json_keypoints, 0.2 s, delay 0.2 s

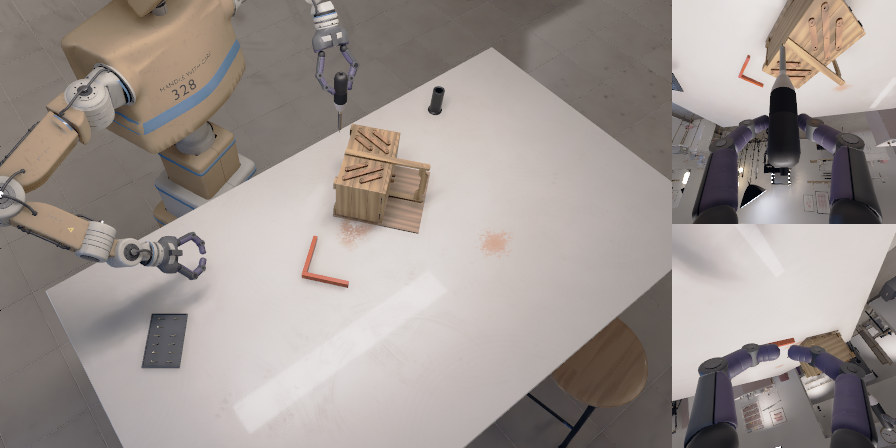R 332 -339 874, 33 64 -70, -55 73 41, 7, tips 0 -12 130, 0 12 131. L 454 135 1147, 48 -35 -81, 57 82 -2, 28, tips 0 22 145, 0 -23 146. Base. Camera 996 -780 2135, -28 47 -84, 85 52 0
{"right": {"points": [292.1, -415.3, 957.5, 339.7, -349.1, 868.4, 324.7, -329.0, 879.5], "thumb": [0.0, -12.4, 130.2], "index": [0.0, 11.7, 130.6]}, "left": {"points": [397.0, 176.8, 1243.6, 467.8, 154.2, 1146.4, 440.4, 114.9, 1147.4], "thumb": [0.0, 22.0, 145.4], "index": [0.0, -22.6, 146.3]}, "base": [0.0, 0.0, 0.000]}

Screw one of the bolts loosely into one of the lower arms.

{"right": {"points": [304.0, -483.4, 953.3, 332.4, -446.9, 841.8, 322.9, -422.5, 850.8], "thumb": [0.0, -11.9, 130.5], "index": [0.0, 11.6, 131.1]}, "left": {"points": [425.3, 223.0, 1232.3, 492.8, 195.6, 1135.5, 473.9, 167.9, 1135.9], "thumb": [0.0, -6.0, 133.3], "index": [0.0, 18.4, 123.3]}, "base": [0.0, -0.1, 0.000]}
